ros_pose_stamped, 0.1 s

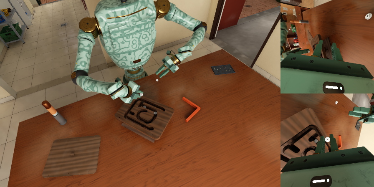R 479 -104 175, -30 58 -76, -26 71 65, 17. L 357 81 150, -7 -82 -57, 14 56 -81, 30. Base. Camera 1044 -242 840, -64 16 -75, 36 92 -11
right_pose: {position: {x: 0.4787, y: -0.1040, z: 0.1748}, orientation: {x: 0.179, y: -0.920, z: -0.336, w: 0.098}}
right_gripper: {position: 0.0172}
left_pose: {position: {x: 0.3570, y: 0.0812, z: 0.1498}, orientation: {x: 0.078, y: 0.884, z: -0.461, w: 0.001}}
left_gripper: {position: 0.0301}
base: {forward: 0.0000, left: 0.0000, turn_left: 0.000}

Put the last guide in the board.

right_pose: {position: {x: 0.4986, y: -0.1366, z: 0.1631}, orientation: {x: 0.232, y: -0.947, z: -0.181, w: 0.127}}
right_gripper: {position: 0.0132}
left_pose: {position: {x: 0.3303, y: 0.0895, z: 0.1237}, orientation: {x: 0.113, y: 0.935, z: -0.337, w: 0.003}}
base: {forward: -0.0001, left: -0.0001, turn_left: 0.000}
